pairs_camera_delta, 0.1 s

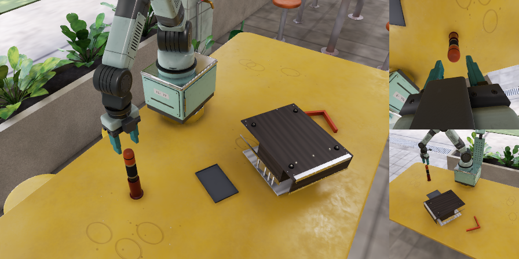R -203 41 920, -1 73 68, -69 49 -53, 52. Camera 911, 0 -73 -68

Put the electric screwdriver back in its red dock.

done
